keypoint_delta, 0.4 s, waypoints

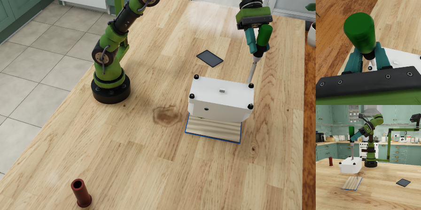R 314 534 725, 15 57 -81, -98 0 -18, 30. Camera 904, 0 74 67, 100 0 0

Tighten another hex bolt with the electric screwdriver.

R510509520471487487530487497
